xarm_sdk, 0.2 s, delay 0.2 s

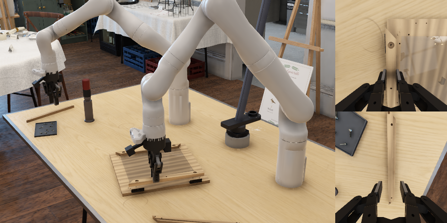R 485 -781 71, 0 0 -100, 19 -98 0, 40. L 470 104 65, 0 0 -100, -33 -94 0, 19. Camera 1166 1222 821, -52 -77 -37, -83 56 -2
right.set_servo_cartesian([485.2, -781.4, 71.3, -179.8, -0.2, 11.2])
right.set_gripper_position(402)
left.set_servo_cartesian([469.8, 104.5, 64.9, 179.9, -0.3, -19.5])
left.set_gripper_position(194)

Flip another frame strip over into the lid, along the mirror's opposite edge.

right.set_servo_cartesian([485.3, -781.3, 71.3, -179.8, -0.2, 11.2])
left.set_servo_cartesian([464.2, 88.4, 49.5, 179.9, -0.2, -19.5])
left.set_gripper_position(4)
